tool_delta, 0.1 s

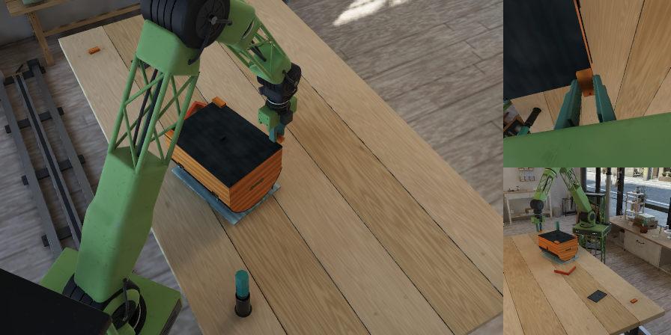R 67 1141 1049, 0 100 0, 72 0 69, 21. Base. Camera 1368, -1 77 63, 100 1 0

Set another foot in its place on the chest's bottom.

R501500504500500500479 B500500500
